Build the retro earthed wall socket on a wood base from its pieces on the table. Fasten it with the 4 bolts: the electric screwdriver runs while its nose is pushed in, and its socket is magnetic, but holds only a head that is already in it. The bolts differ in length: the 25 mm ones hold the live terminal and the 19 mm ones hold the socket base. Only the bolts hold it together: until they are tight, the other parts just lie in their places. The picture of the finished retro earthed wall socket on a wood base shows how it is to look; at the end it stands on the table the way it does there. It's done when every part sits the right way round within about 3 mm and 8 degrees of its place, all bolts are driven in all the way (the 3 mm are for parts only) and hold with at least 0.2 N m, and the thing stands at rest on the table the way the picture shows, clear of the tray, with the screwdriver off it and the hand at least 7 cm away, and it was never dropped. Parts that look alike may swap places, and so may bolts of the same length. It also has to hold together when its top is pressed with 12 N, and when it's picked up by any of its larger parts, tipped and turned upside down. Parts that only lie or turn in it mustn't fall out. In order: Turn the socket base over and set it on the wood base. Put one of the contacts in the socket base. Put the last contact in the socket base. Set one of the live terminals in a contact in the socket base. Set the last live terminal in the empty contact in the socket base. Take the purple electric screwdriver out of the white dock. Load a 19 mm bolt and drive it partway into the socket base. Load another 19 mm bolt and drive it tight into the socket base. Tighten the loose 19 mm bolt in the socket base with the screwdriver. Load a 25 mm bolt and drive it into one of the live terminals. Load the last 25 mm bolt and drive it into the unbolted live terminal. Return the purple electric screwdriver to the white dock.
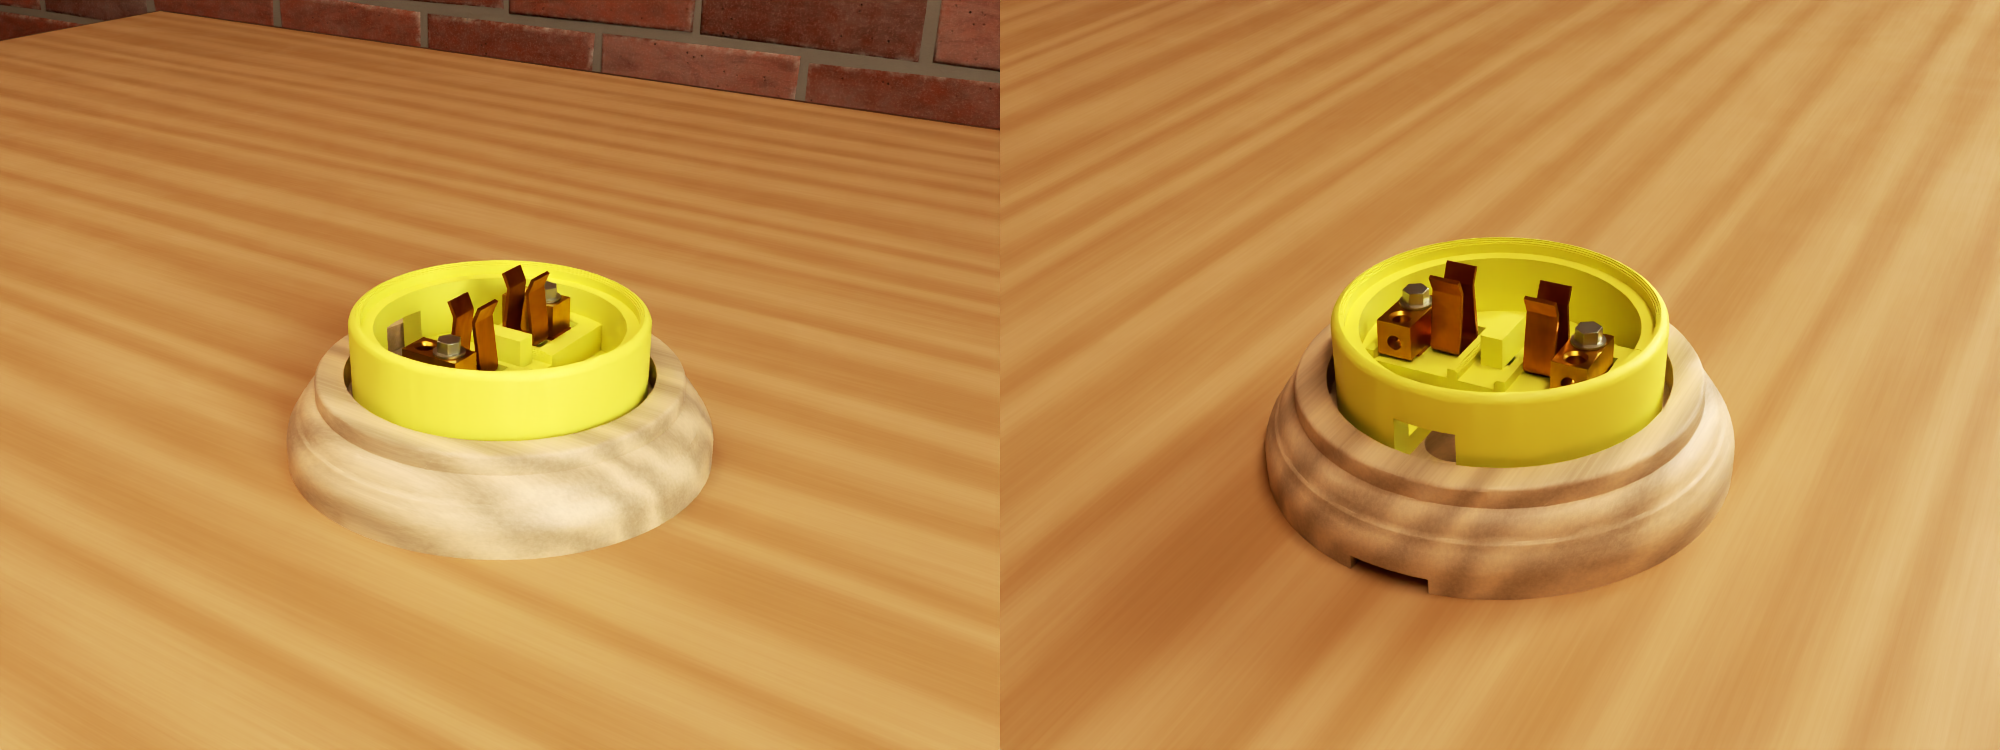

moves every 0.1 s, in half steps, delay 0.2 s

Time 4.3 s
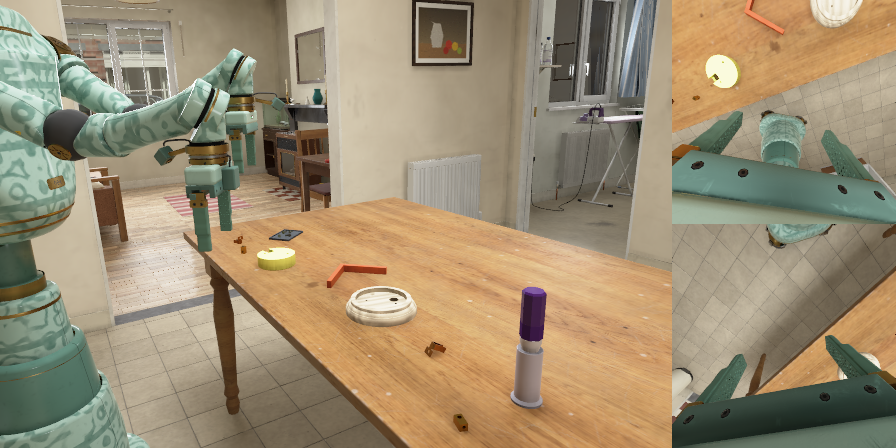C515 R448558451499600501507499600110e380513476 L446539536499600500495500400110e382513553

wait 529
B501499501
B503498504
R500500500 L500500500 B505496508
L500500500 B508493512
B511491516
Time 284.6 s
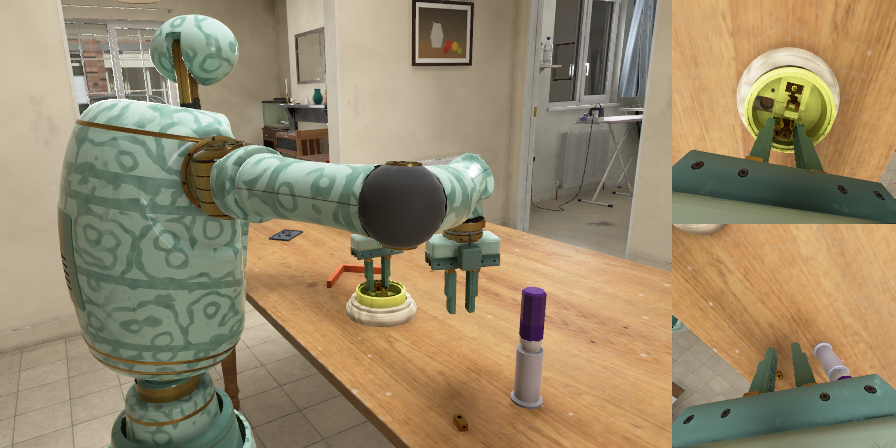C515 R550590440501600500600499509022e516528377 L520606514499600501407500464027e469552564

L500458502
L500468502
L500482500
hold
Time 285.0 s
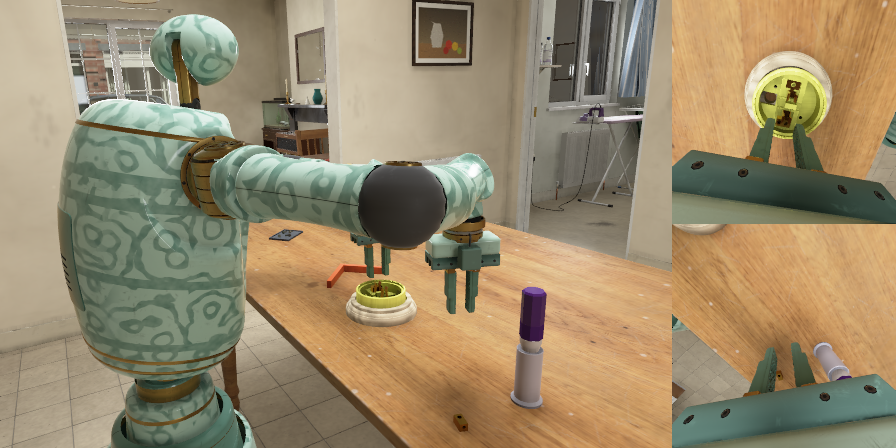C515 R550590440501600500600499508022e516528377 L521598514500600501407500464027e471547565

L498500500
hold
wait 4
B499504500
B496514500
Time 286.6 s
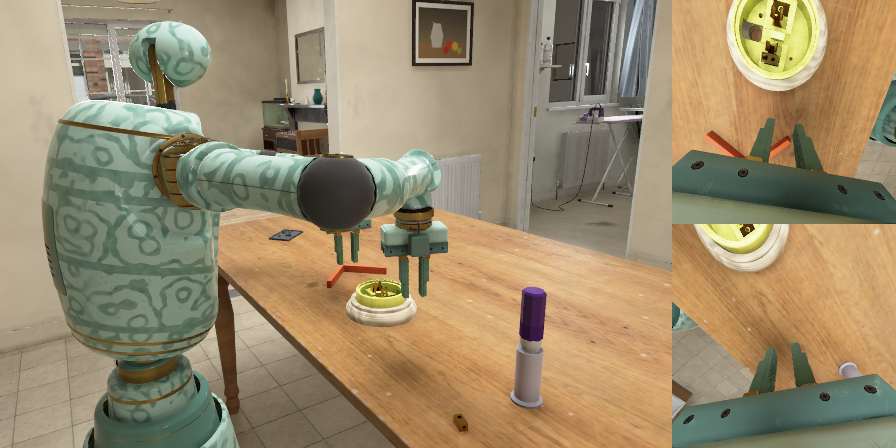C515 R531589459501600500600499508022e498528395 L502598532500600501407500464027e453546583

hold
hold
hold
hold
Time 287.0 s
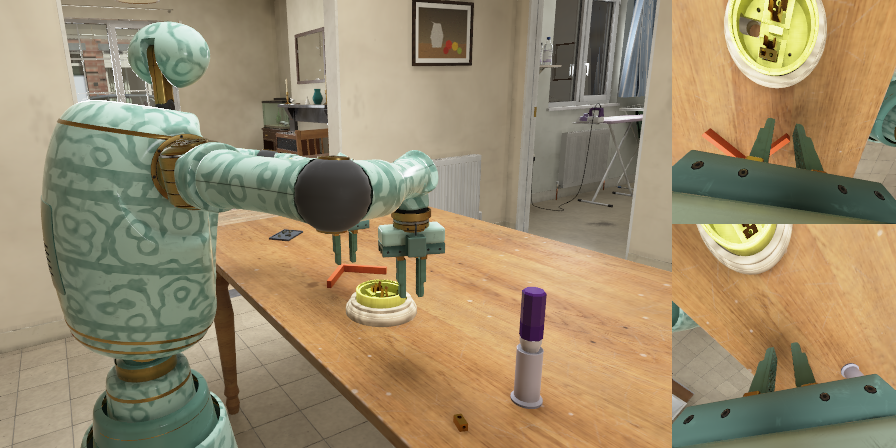C515 R531590458501600500600499508022e498528395 L503598532499600501407500464027e453546583

hold
hold
hold
hold
hold
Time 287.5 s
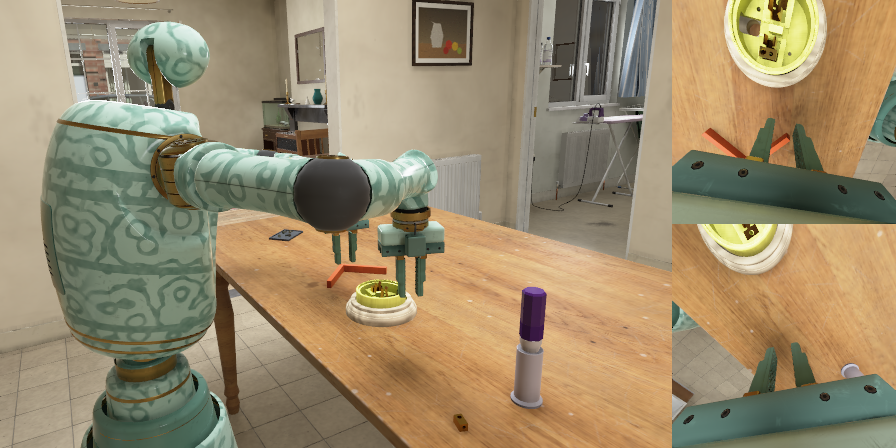C515 R531590459501600500600499508022e498528395 L503598532499600501407500464027e453546583

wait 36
R500498500500500500512
R498502490502508498500
R498506478502518491500
R497514456505534485500
R498518437508548480500
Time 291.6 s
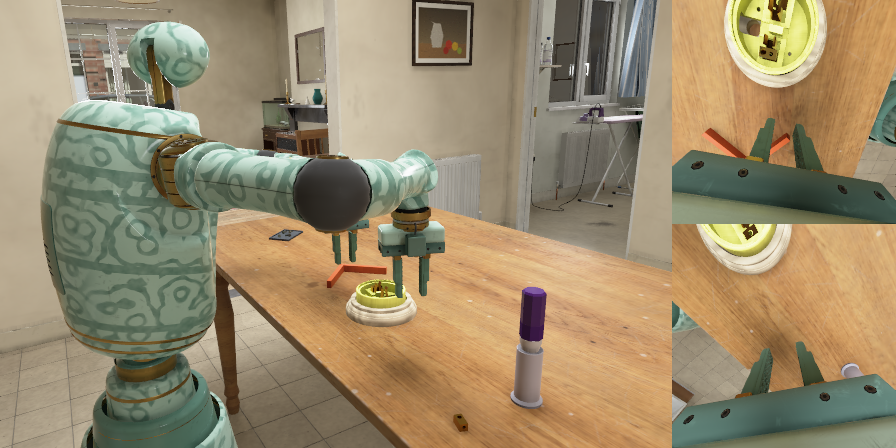C515 R531590457502600501600498504034e496529393 L503598532499600501407500464027e453546583

R499522421513560475500
R497526413519568472500
R496526409523570471500e382514442
R498522407525570473500
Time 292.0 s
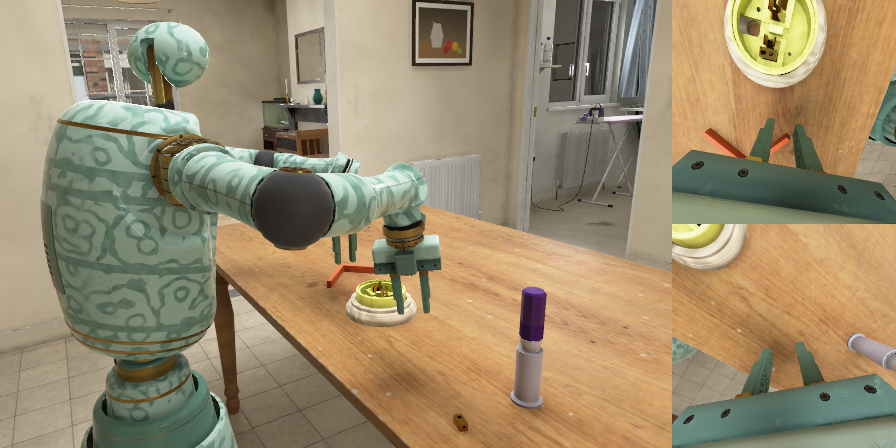C515 R531594444519598504593484468034e478531381 L503598532499600501407500464027e453546583

R498524409529568474500
R498526409531568473500e379534477
R500526408536566475500
R500526408540564474500
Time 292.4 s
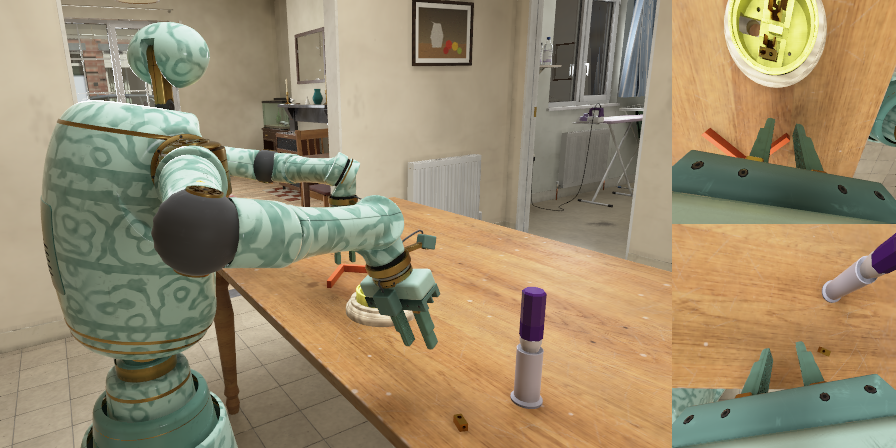C515 R531600425541591508562479424034e453535373 L503598532499600501407500464027e452546583

R505532422535552479500e409564512
R513538444527538484500
R523538471516522491500
R524530489
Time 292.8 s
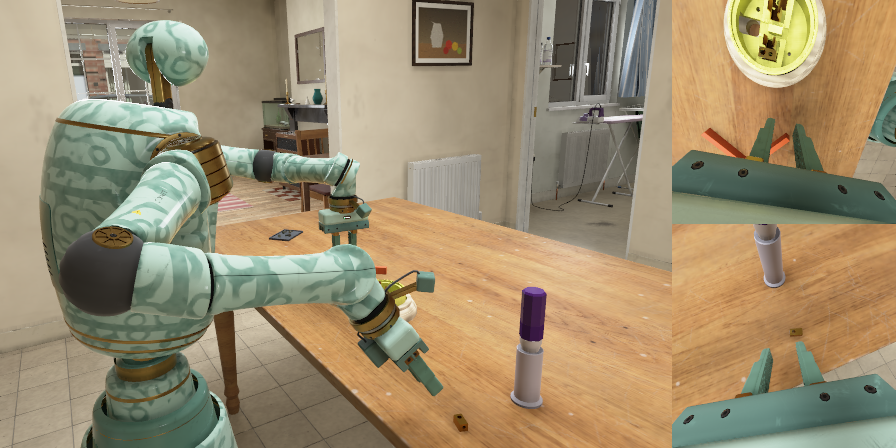C515 R532606408558581510523495403034e435548374 L502598532499600501407500464027e453547584

R514518499
R506506501
hold
hold
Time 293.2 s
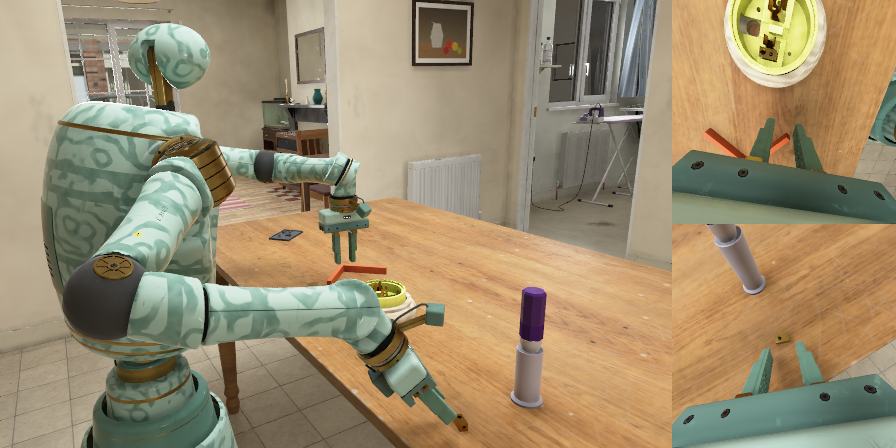C515 R536612405561578510516500401034e437551375 L503598532499600501407500464027e453546584

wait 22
R500500502
R505506503
R511512504
R515520505
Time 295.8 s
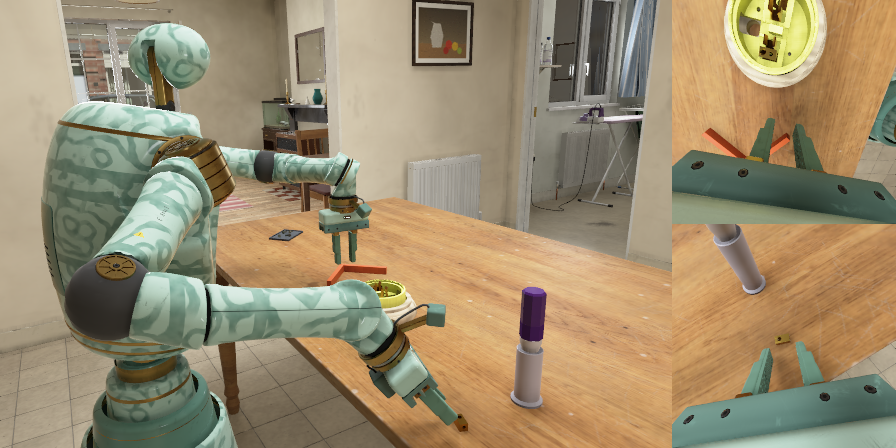C515 R536612405561578510516499401034e438551375 L503598532499600501407500464027e453546584

R518522507
R515518505
R510512500
R504506499
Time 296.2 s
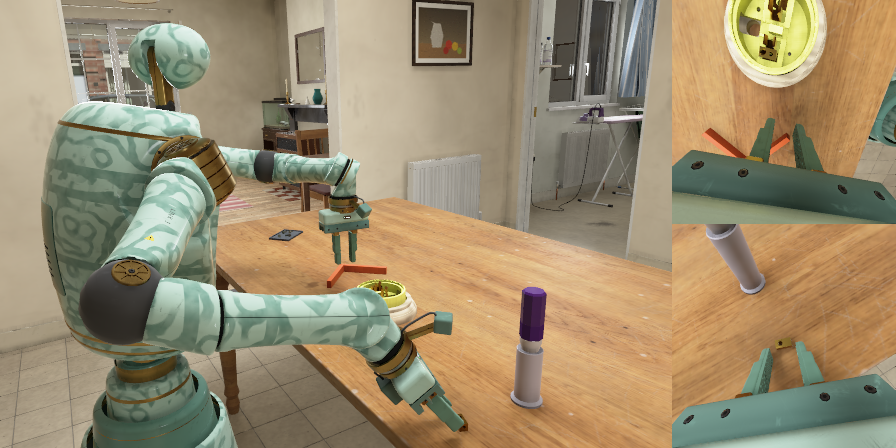C515 R539616407561578510517499401034e442553375 L503598532499600501407500464027e453546584

hold
hold
R498498500500500502484
hold
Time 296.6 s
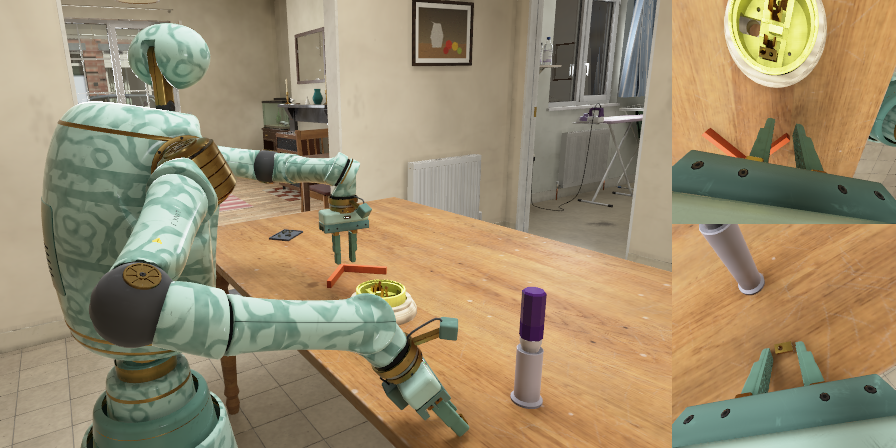C515 R540618407561578510517499401034e443553376 L503598532499600501407500464027e453546584

R500500500
hold
hold
hold
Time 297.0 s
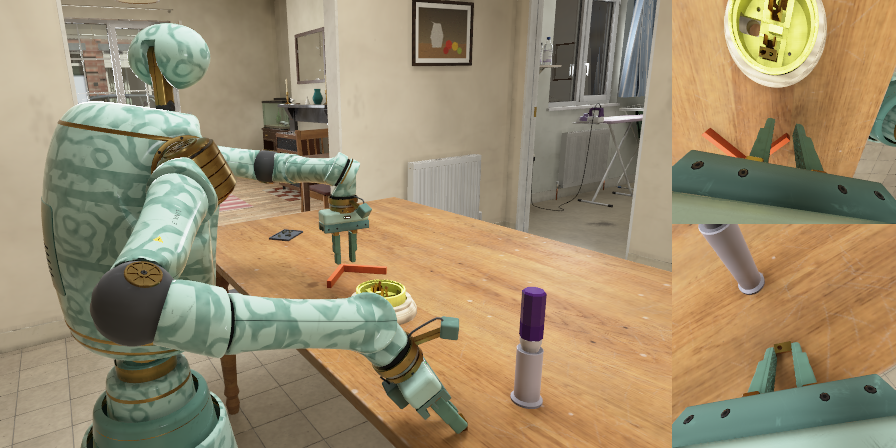C515 R540618407561579510517500401023e443553375 L503598532499600501407500464027e453546584

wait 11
R500488500
R500472500502502502500
R500458510523512512500e502490498
R499452525548528527500
R499460535563540540500
R500474539567544550500e541502502
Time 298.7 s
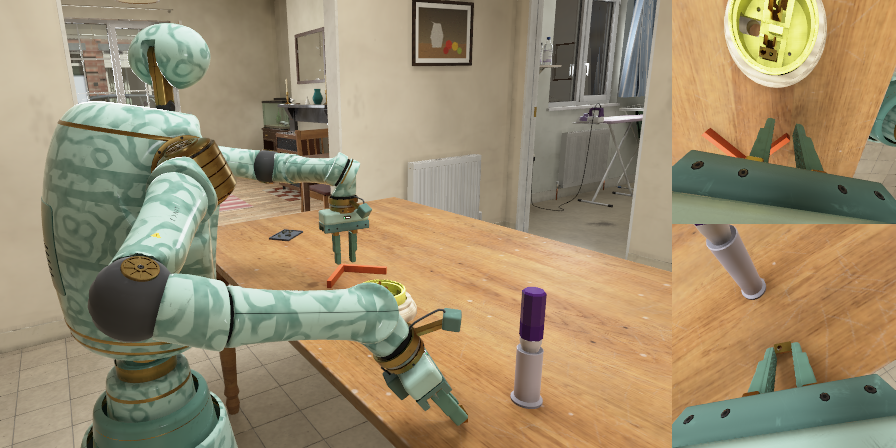C515 R540612408557581515510511401023e444551375 L503597532499600501407500464027e453546583

R500484543564546555500
R498490543561546559500e553506508
R498494541556546564500
R498498539550544570500e564496512
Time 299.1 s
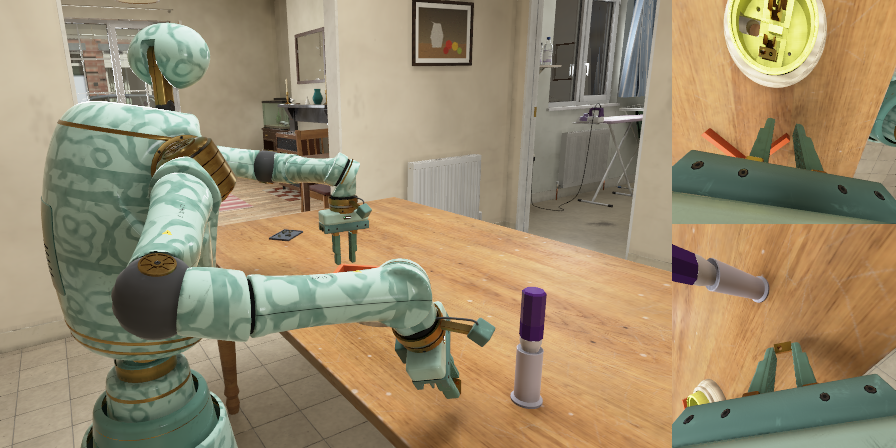C515 R540607416535585539468550420023e453551376 L503598532499600501407500464027e453546584

R498504539545542573500
R496506540541540575500
R496506531532534567500e580432515
R498510523521524553500e587410519
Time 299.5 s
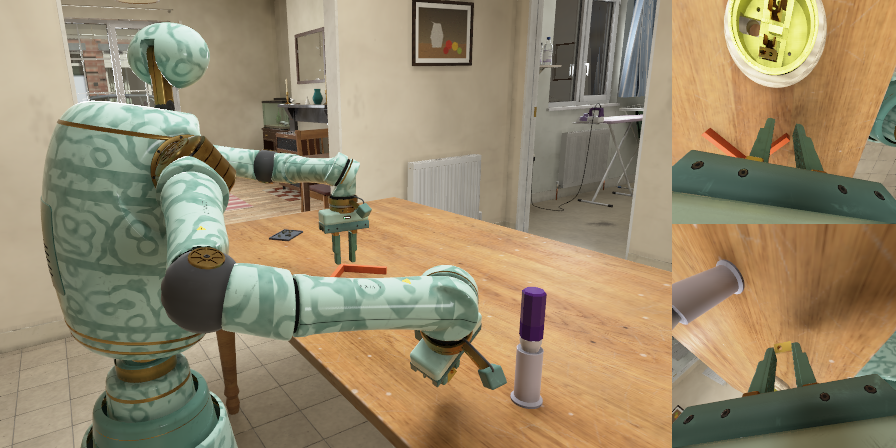C515 R540607425508578562422544456023e467549379 L503598532499600501407500464027e453546583

R500516518514518542500
R498520521512516540500
R502518518511514535500
R498528513507510525500
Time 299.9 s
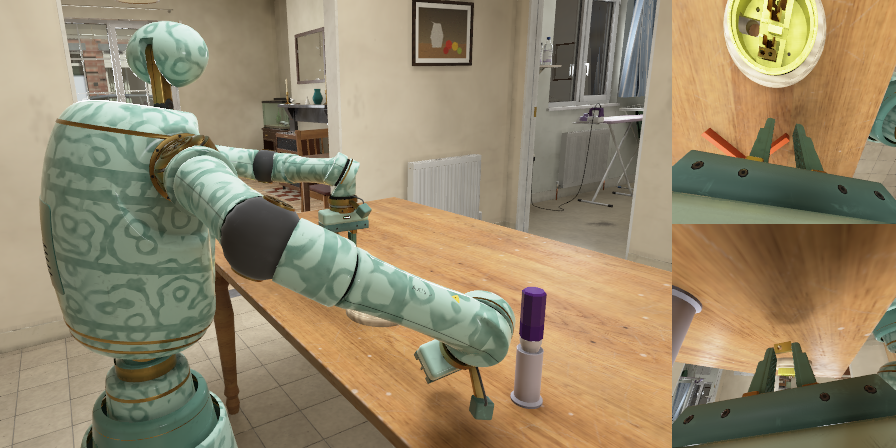C515 R540610429492568573404515476023e484534384 L503598532499600501407500464027e453546583

R499528506505506515500
hold
R500502500
hold
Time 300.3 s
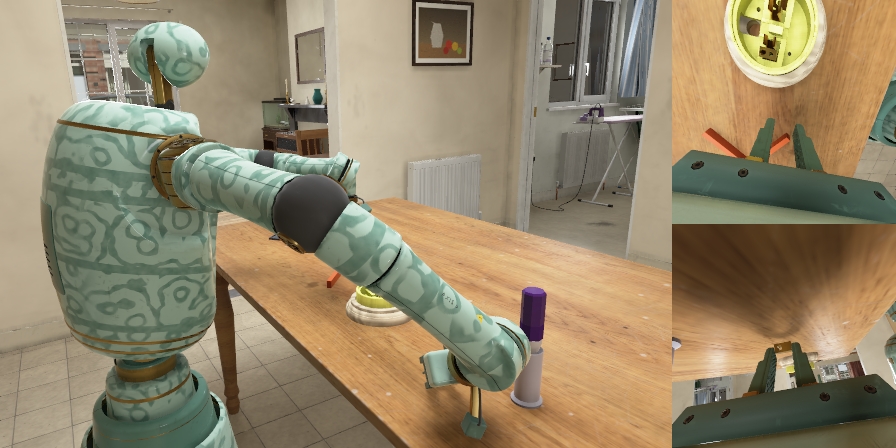C515 R540615432486562577402500482023e493533391 L503598532499600501407500464027e453546583

hold
hold
hold
hold
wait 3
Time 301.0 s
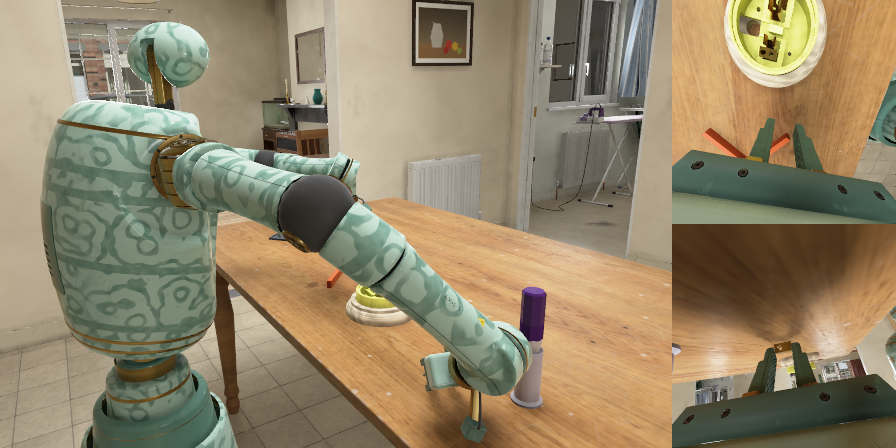C515 R540615432486562577402499482023e493533391 L503598532499600501407500464027e453546583

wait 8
R498500500
R498502500
R498504498
R500506498e500508500
R500508498
hold
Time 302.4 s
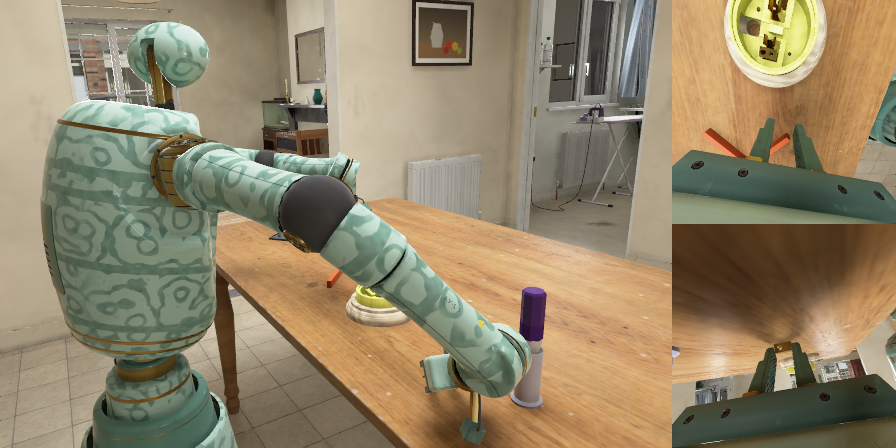C515 R540616432486562577402499482023e494533391 L503598532499600501407500464027e453546583

hold
hold
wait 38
R498498498500498500514
R498498498500498500509
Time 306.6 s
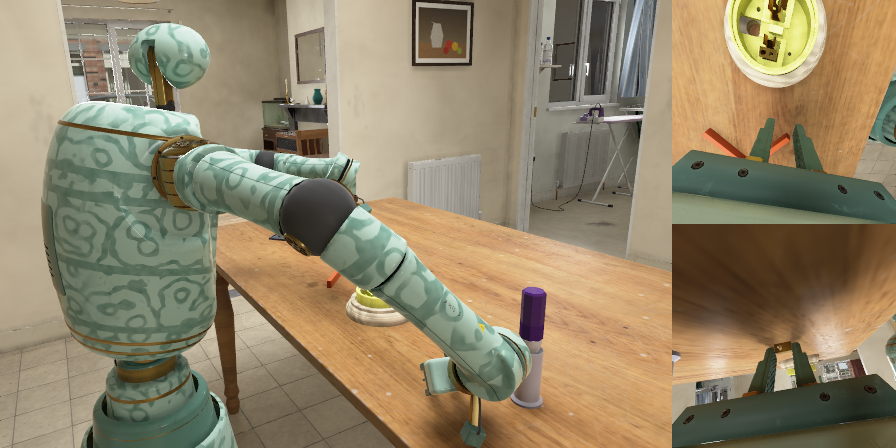C515 R540617432486562577402499482023e494534391 L503598532499600501407500464027e453546584

hold
hold
R500496498498500498500
R500488492496500499500
R500478488487500498500
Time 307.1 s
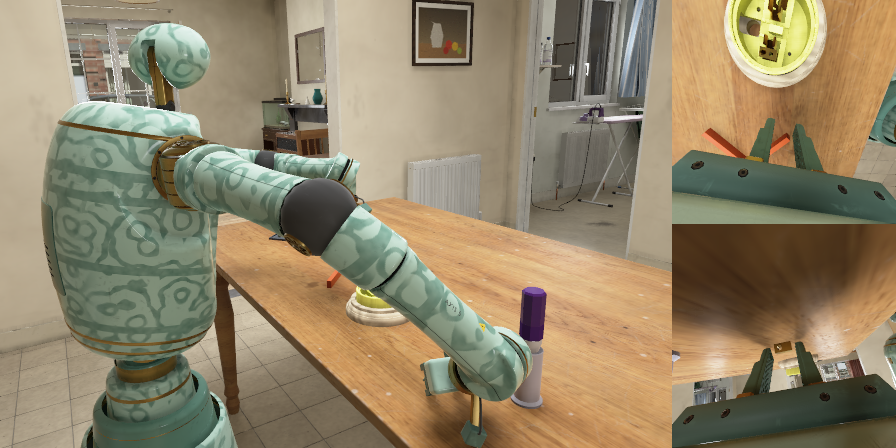C515 R540617431485562577402499482032e494534391 L503598532499600501407500464027e453546584

R497472495471500498500
R499470504456500492505e443494460
R500472508449500490500
R500478508447500490500
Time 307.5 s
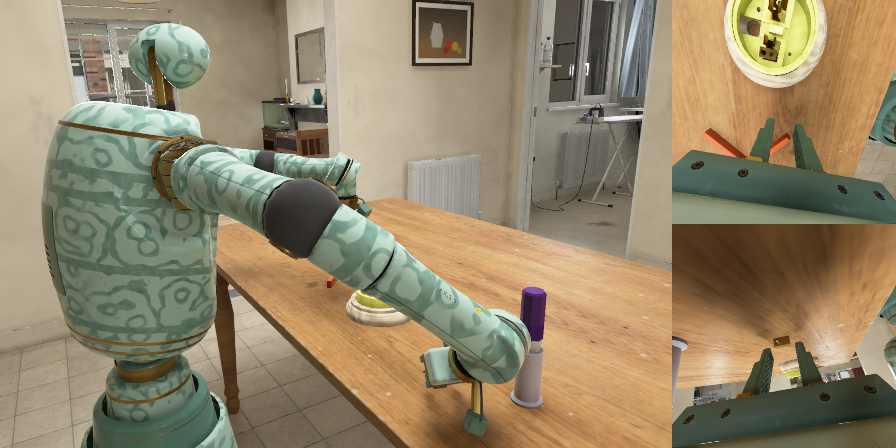C515 R540613430486570570402499482032e488534386 L503598532499600501407500464027e453546584

R500488508447500492497
R500492510447500492500
R498492511447500490500
R498494509447500490500
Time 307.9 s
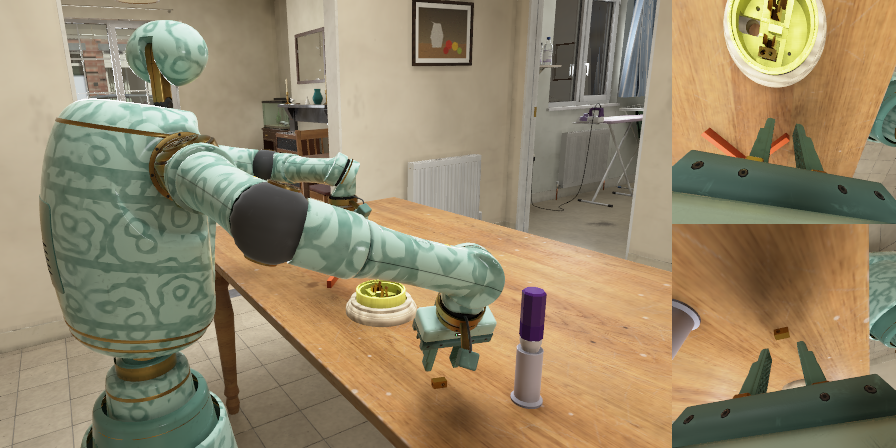C515 R540608432493593536402499482034e482533383 L503598532499600501407500464027e452546583

R498496509447500492500e542492526
R500496508445500492500
R500498508447500490500e556496544
R498498511447500490500
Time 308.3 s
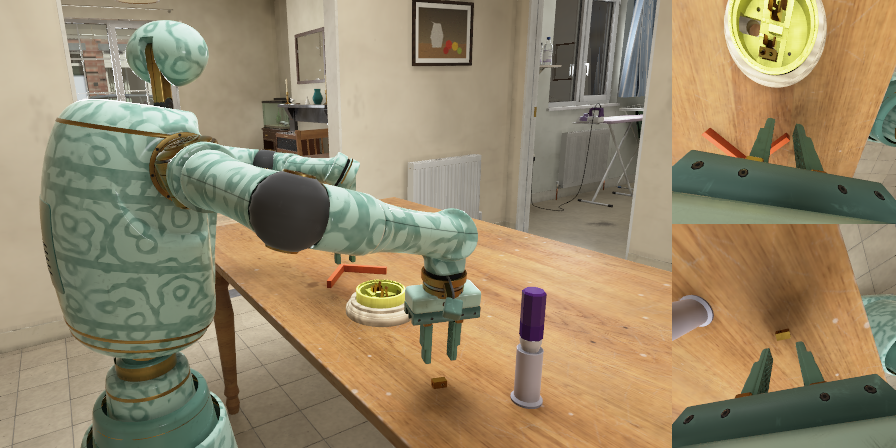C515 R540608434499600499401499483034e490531388 L502598532499600501407500464027e453546583

R496502511447500492500e563498563
R498504511447500492500
R496514509447500492500
R498516509449500492500
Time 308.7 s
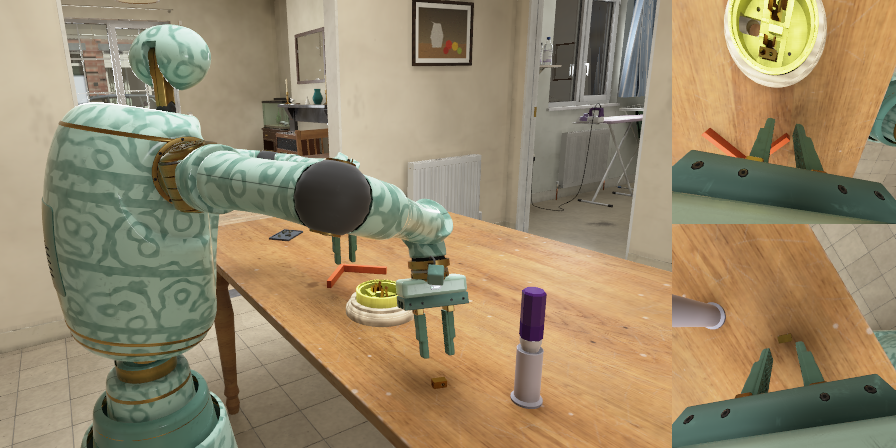C515 R540608437506592462401500483034e503530401 L503597532499600501407500464027e453546583

R500518508456500492500
R499516506464500493500
R498508502481500496500
hold
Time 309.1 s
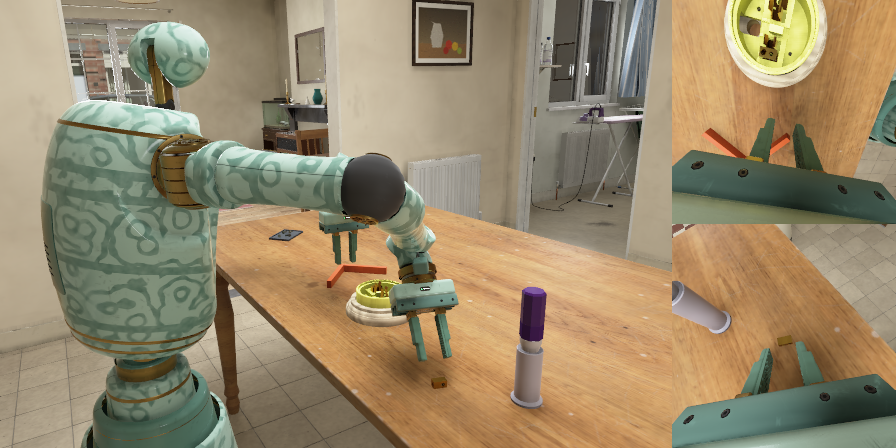C515 R539611439510576436401500484034e512531415 L503598532499600501407500464027e453546583

hold
hold
hold
hold
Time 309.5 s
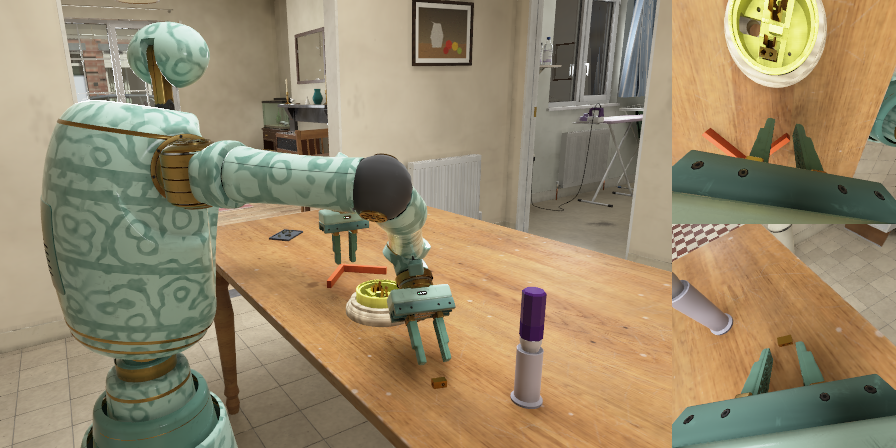C515 R539612439512570430401501484034e514532420 L503598532499600501407500464027e453546583

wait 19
R499504494
R498512488498498500500
R498518480
R502520477498498500500
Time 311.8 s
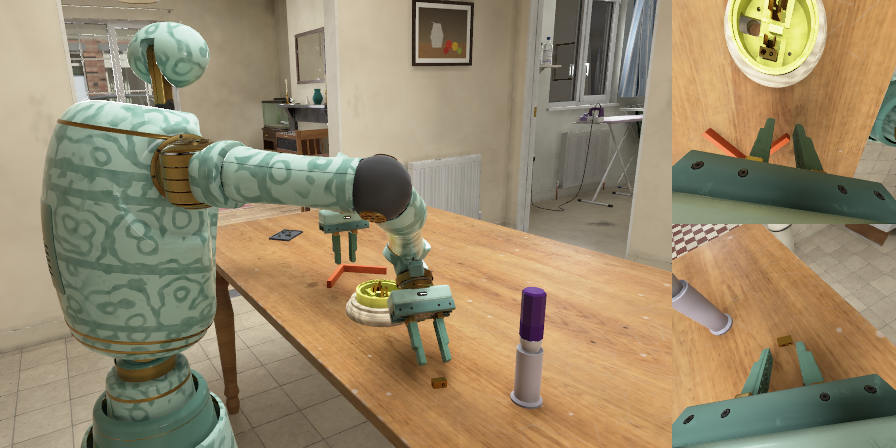C515 R539614438512570430401500483034e514532419 L503598532499600501407500464027e453546583

R502516479
R501512485
hold
hold
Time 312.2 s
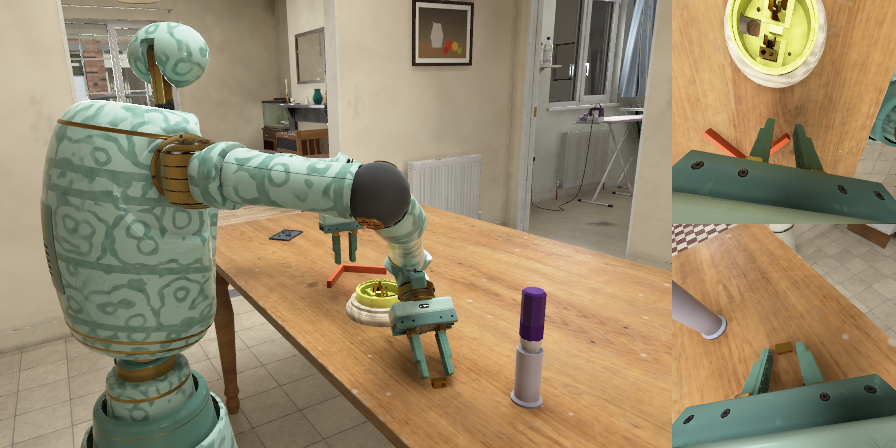C515 R540617434512570429402500483034e513534418 L503598532499600501407500464027e453546583

R500498500500500500484
hold
hold
R498500500
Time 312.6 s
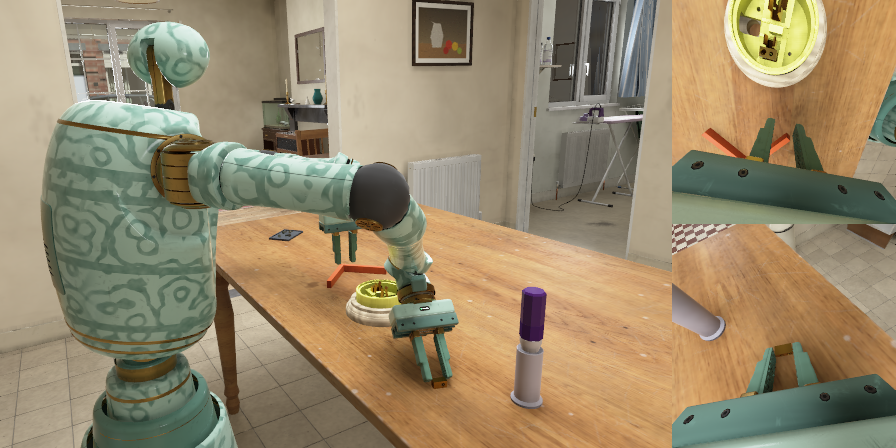C515 R540618434512570429402500483023e513534418 L503598532499600501407500464027e453546583

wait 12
R498498500
R498484500500500502500
R498468502501498506500
R499456515508488531500
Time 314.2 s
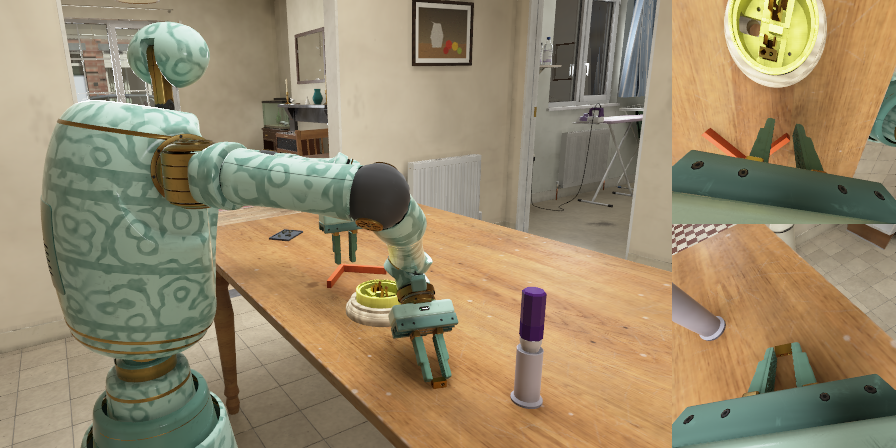C515 R540617434512570429402499482023e513534417 L503598532499600501407500464027e453546583

R502456528514474560500
R501464536523464577500
R498478539530460580500
R496488540536458579500
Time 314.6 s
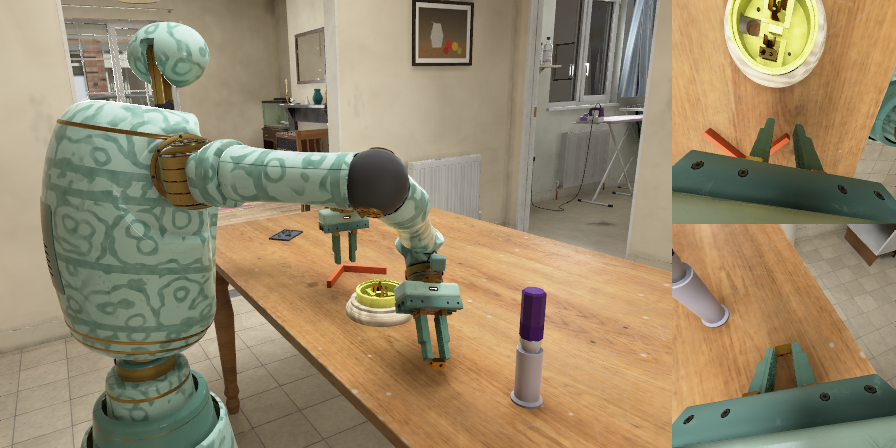C515 R539608439496577437412467466023e513528417 L503598532499600501407500464027e453546583

R498492541541456575500
R500496541547456572500
R498500541552456569500
R498504539558456564500
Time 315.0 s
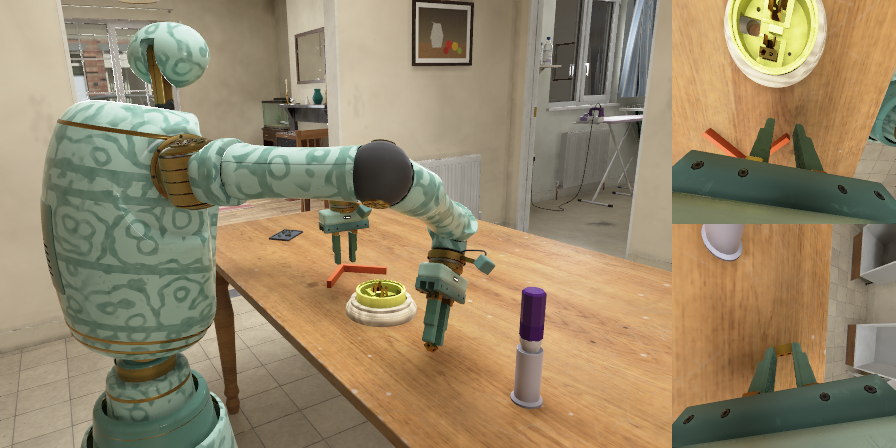C515 R539607447467583454455444431023e515527422 L503598532499600501407500464027e453546583

R495508538563456559500
R495518538568458554500
R497528537569462550500
R499534527554472534500
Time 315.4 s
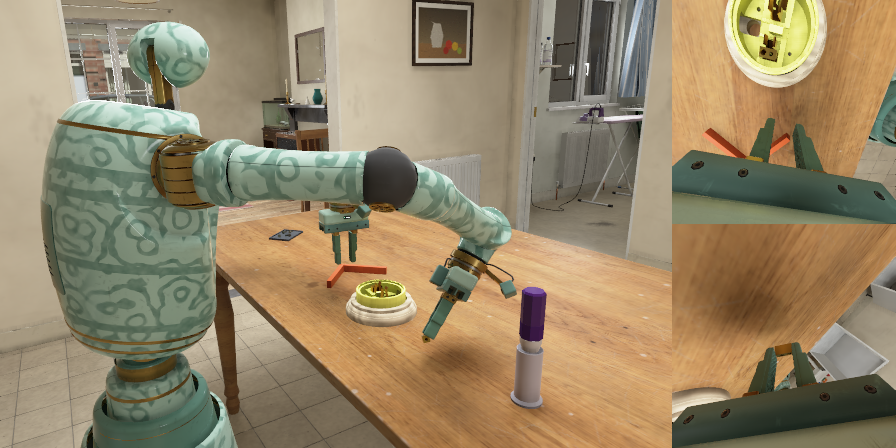C515 R538608455442578476501471404023e518532430 L503598532499600501407500464027e453546583

R499536515532484518500
R499522504
R498508500
hold
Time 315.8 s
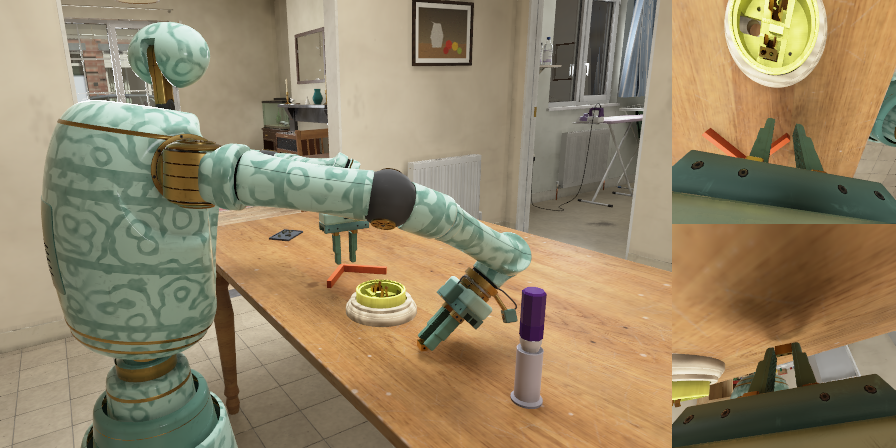C515 R538615459431571487517499402023e519541439 L503598532499600501407500464027e453546583

R500498500500500500500
R500498500
hold
hold
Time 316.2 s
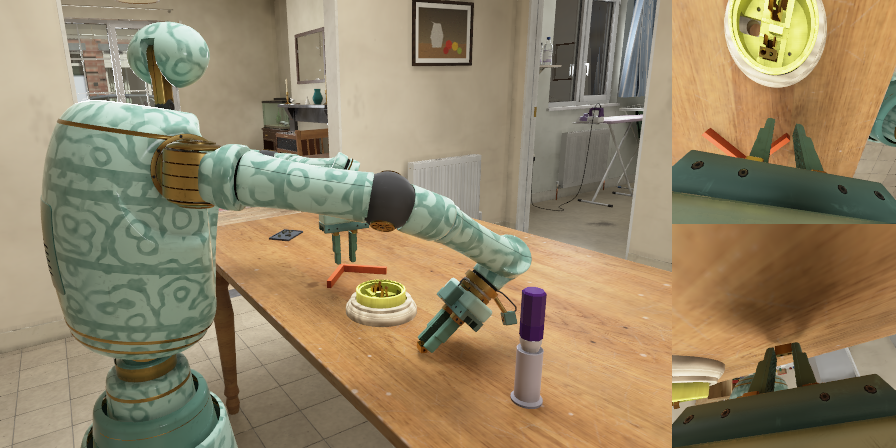C515 R538615459431571487517499402023e519541439 L503598532499600501407500464027e453546583

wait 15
R500504500
R502508500502500500500
R502508500
R502508500
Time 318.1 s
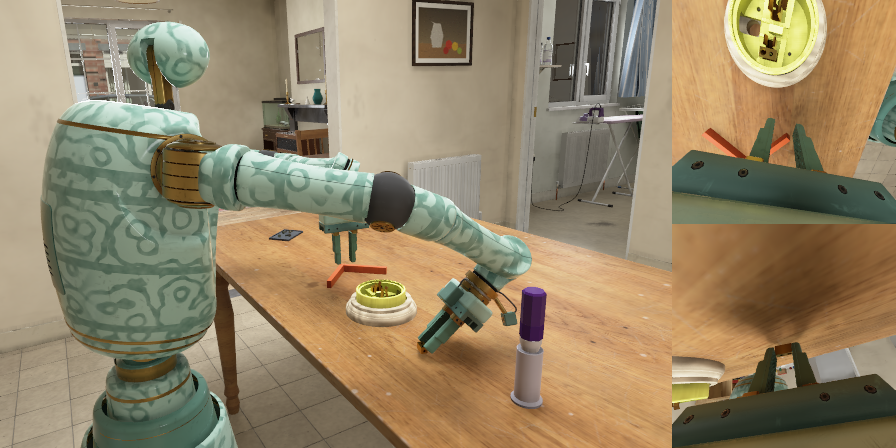C515 R538616459431571487517499402023e519542439 L503598532499600501407500464027e453546583

hold
R500502502
hold
hold
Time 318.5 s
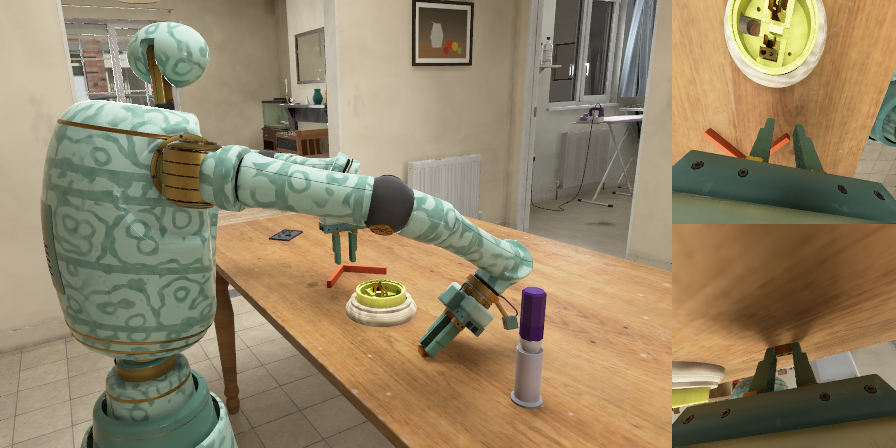C515 R539617459431572488517500402023e519543440 L503598532499600501407500464027e453546583

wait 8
R498498498500500500514
R498498498500500500509
hold
hold
